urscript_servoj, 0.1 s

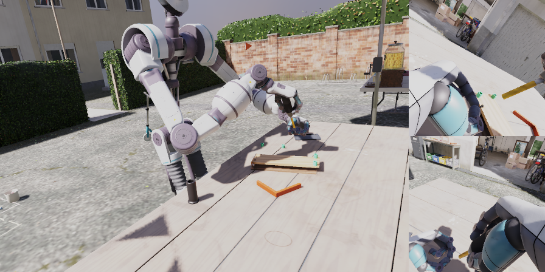R joints 40 12 -51 116 19 -83 59, 556 189 1027, -3 39 -92, 98 19 5, 24, tips 22 36 153, 33 79 153, 8 83 153. L joints 5 54 -24 99 127 -22 -9, 563 264 871, 10 -91 -40, -99 -11 1, 0, tips 24 -50 132, 28 -66 134, 9 -55 81. Torso joints 568. Base. Camera 1056 -1065 1352, -61 73 -31, 78 61 -11
servoj([0.7050, 0.2104, -0.8834, 2.0241, 0.3276, -1.4474, 1.0255]) # right
rq_move(203) # right
set_thumb([0.022, 0.036, 0.153]) # right
set_index([0.033, 0.079, 0.153]) # right
set_middle([0.008, 0.083, 0.153]) # right
servoj([0.0809, 0.9419, -0.4164, 1.7193, 2.2135, -0.3757, -0.1639]) # left
rq_move(255) # left
set_thumb([0.024, -0.050, 0.132]) # left
set_index([0.028, -0.066, 0.134]) # left
set_middle([0.009, -0.055, 0.081]) # left
set_torso([0.568])
set_base([0.000, 0.000, 0.0000])

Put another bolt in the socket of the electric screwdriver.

servoj([0.6988, 0.2100, -0.8881, 2.0145, 0.3229, -1.4338, 1.0224]) # right
rq_move(235) # right
set_thumb([0.024, 0.062, 0.144]) # right
set_index([0.032, 0.070, 0.150]) # right
set_middle([0.009, 0.068, 0.147]) # right
servoj([0.0789, 0.9245, -0.4169, 1.7229, 2.2189, -0.3641, -0.1507]) # left
set_thumb([0.025, -0.051, 0.132]) # left
set_index([0.028, -0.064, 0.134]) # left
set_base([0.000, 0.000, -0.0001])
